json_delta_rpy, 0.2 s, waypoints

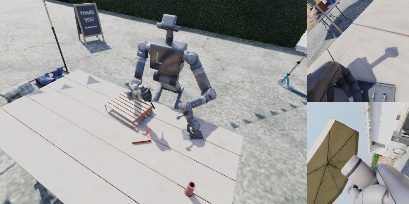R 494 88 326, -42 74 52, 90 42 14, 0, tips 36 65 102, 20 35 72, 5 34 72, -9 29 68, -21 28 67. L 478 414 16, 3 4 -100, -36 -93 -4, 0, tips 18 -40 105, 19 -53 107, 7 -45 64, -10 -43 57, -22 -42 51. Base. Camera 1292 431 948, -70 -29 -65, -42 90 5

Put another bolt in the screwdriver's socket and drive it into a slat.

{"right": {"position": {"x": -0.3, "y": 0.0, "z": 0.5}, "rotation": {"roll": -0.3, "pitch": -0.2, "yaw": 0.0}, "thumb": {"thumb_x": -2.6, "thumb_y": 8.7, "thumb_z": -5.1}, "index": {"index_x": 2.8, "index_y": 10.0, "index_z": -18.0}, "middle": {"middle_x": -0.7, "middle_y": 8.1, "middle_z": -18.9}, "ring": {"ring_x": -1.0, "ring_y": 13.9, "ring_z": -17.1}, "little": {"little_x": -0.8, "little_y": 11.0, "little_z": -20.0}}, "left": {"position": {"x": -0.5, "y": -12.7, "z": 22.7}, "rotation": {"roll": -5.9, "pitch": -3.0, "yaw": -3.7}, "thumb": {"thumb_x": 0.0, "thumb_y": -4.0, "thumb_z": -1.5}, "index": {"index_x": 0.2, "index_y": 3.3, "index_z": -1.1}, "middle": {"middle_x": 0.0, "middle_y": 0.0, "middle_z": 1.0}, "ring": {"ring_x": 0.0, "ring_y": -0.1, "ring_z": 1.0}, "little": {"little_x": 0.1, "little_y": 0.0, "little_z": 1.1}}}
